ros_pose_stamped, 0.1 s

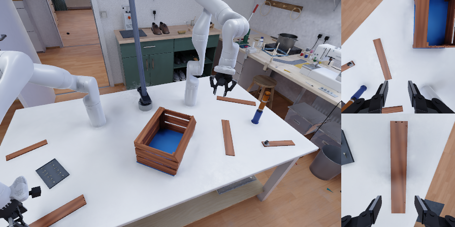R 604 -605 96, 0 0 -100, 96 28 0, 66. L 379 319 301, 0 0 -100, -68 -73 0, 41. Camera 1016 -216 807, -71 29 -64, 36 93 3
right_pose: {position: {x: 0.6040, y: -0.6045, z: 0.0961}, orientation: {x: -0.600, y: -0.800, z: -0.002, w: 0.001}}
right_gripper: {position: 0.0661}
left_pose: {position: {x: 0.3792, y: 0.3188, z: 0.3014}, orientation: {x: 0.930, y: -0.368, z: 0.002, w: 0.001}}
left_gripper: {position: 0.0411}

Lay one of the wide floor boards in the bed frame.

right_pose: {position: {x: 0.5921, y: -0.5660, z: 0.0741}, orientation: {x: -0.599, y: -0.801, z: -0.001, w: -0.001}}
left_pose: {position: {x: 0.3794, y: 0.3186, z: 0.3014}, orientation: {x: 0.930, y: -0.368, z: 0.002, w: 0.001}}
